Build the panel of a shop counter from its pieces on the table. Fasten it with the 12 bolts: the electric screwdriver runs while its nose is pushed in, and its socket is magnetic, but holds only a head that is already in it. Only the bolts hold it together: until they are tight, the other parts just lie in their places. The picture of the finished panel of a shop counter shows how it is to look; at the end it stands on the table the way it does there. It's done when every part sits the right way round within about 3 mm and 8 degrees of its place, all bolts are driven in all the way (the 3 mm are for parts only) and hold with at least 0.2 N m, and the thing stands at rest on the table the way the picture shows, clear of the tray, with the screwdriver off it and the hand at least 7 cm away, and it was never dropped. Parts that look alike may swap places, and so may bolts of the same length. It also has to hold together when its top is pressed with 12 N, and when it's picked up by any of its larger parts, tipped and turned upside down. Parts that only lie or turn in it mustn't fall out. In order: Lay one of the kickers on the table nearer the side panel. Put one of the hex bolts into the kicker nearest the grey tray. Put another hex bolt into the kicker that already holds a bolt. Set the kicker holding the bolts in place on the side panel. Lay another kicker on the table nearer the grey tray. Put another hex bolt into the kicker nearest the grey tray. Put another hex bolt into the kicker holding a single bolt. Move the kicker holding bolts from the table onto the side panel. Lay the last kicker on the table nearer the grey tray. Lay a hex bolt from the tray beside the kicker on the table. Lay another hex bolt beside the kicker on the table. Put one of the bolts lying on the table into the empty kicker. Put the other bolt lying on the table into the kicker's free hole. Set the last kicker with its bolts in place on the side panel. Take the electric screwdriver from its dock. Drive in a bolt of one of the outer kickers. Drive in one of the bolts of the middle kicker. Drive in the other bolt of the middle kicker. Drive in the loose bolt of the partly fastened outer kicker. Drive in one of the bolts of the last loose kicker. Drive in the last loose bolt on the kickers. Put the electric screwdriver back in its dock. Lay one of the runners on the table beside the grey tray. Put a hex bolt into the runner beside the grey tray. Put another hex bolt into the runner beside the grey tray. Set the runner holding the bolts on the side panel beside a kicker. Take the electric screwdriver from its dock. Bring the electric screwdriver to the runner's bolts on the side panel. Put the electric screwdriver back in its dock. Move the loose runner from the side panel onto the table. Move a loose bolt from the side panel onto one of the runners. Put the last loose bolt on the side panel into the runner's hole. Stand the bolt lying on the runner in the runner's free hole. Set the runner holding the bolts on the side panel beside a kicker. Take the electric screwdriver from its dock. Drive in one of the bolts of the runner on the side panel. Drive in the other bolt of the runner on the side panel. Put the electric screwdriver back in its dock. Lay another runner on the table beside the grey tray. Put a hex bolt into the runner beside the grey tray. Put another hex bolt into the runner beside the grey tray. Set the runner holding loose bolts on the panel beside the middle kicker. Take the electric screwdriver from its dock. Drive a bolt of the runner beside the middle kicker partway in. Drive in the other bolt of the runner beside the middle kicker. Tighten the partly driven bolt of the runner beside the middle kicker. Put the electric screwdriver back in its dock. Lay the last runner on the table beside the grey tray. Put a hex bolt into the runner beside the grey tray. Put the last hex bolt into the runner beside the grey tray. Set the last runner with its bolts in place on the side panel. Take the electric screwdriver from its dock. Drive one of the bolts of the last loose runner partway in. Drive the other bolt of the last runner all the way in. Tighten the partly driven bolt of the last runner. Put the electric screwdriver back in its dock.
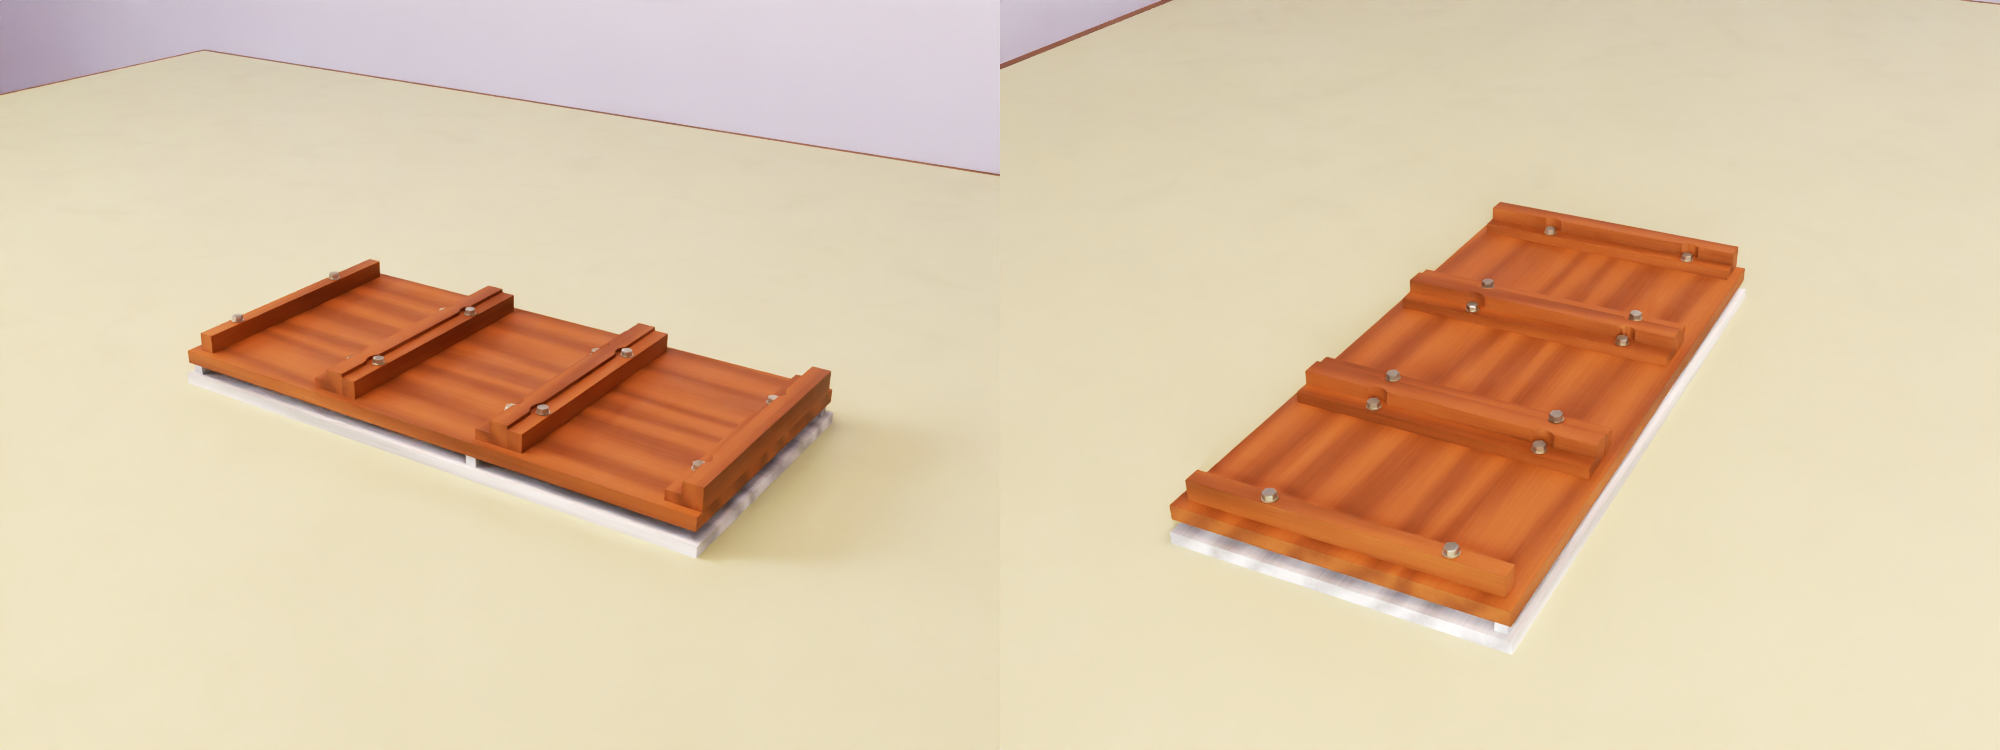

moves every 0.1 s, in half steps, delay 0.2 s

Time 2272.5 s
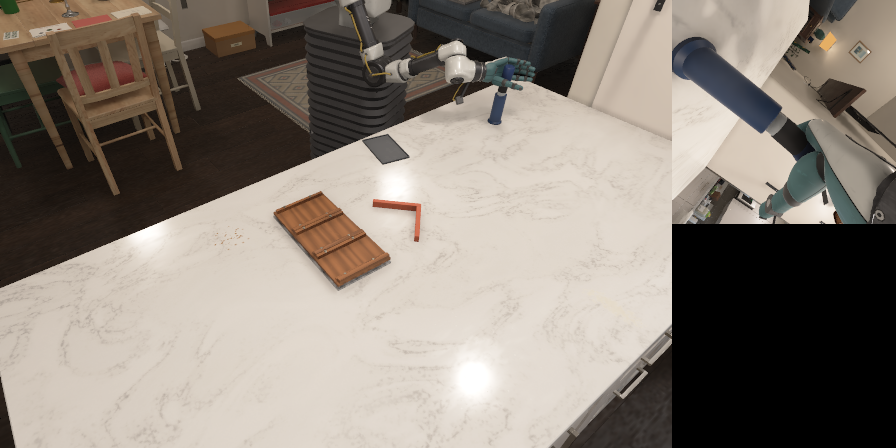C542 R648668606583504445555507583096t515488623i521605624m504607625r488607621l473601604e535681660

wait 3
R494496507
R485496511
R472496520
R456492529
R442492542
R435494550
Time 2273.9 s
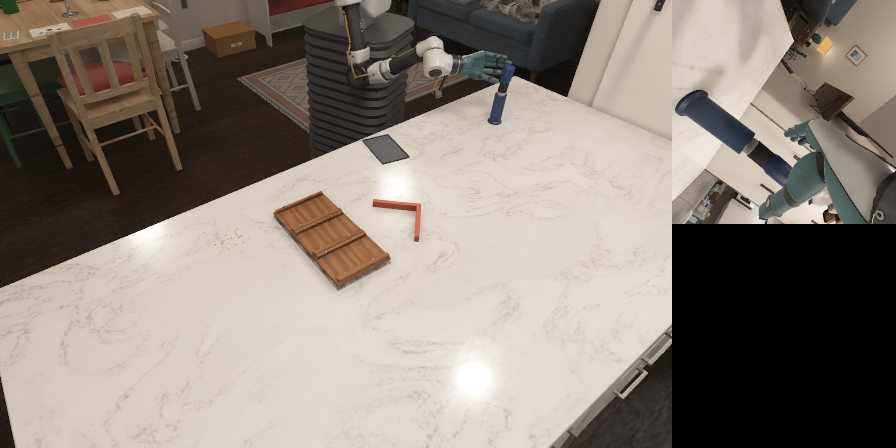C542 R628667619583504445555507583096t515488623i521605624m504607625r488607621l473601604e517688671

R494498505
R499496503
hold
hold
hold
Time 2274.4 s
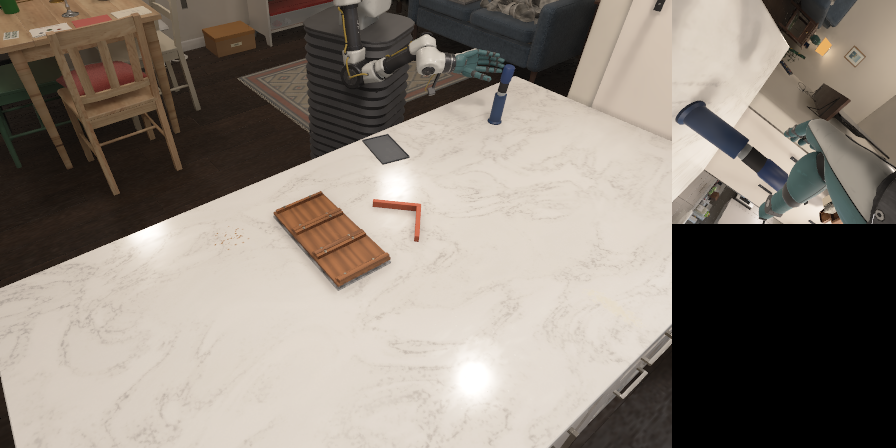C542 R627667621583504445555507583096t515488623i521605624m504607625r488607621l472602604e515689672

hold
hold
hold
hold
hold
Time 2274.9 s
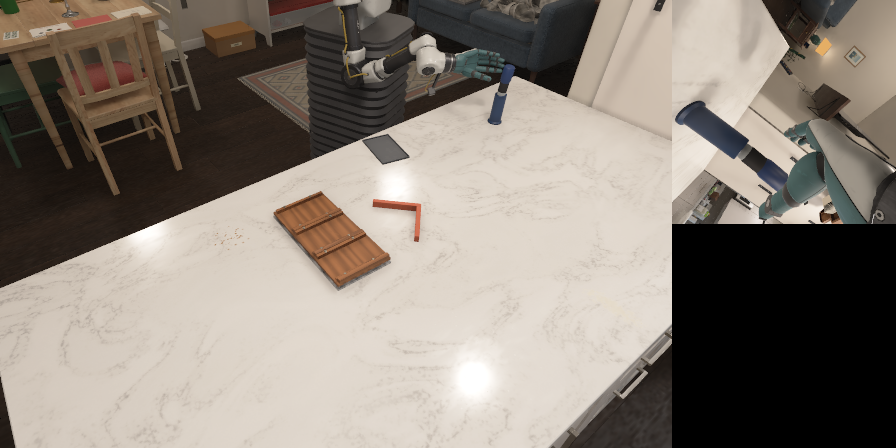C542 R627667621583504445555507583096t515488623i521605624m504607625r488607621l472602604e515689672

hold
hold
hold
hold
hold
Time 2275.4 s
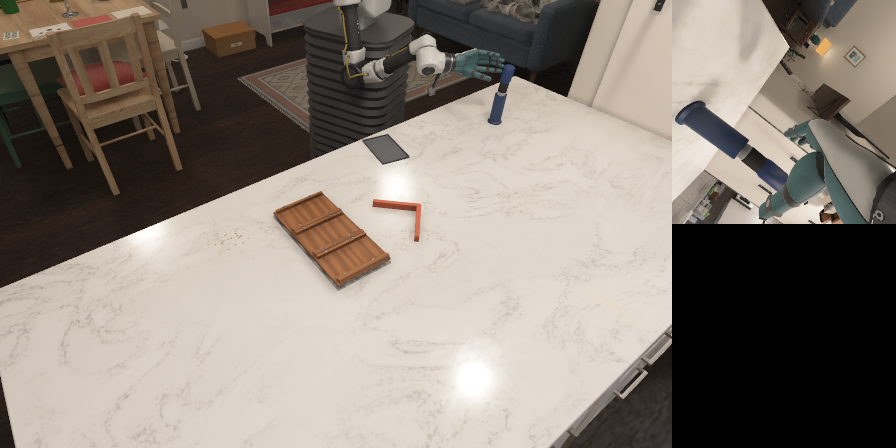C542 R627667621583504445555507583096t515488623i521605624m504607625r488607621l472602604e515689672

done
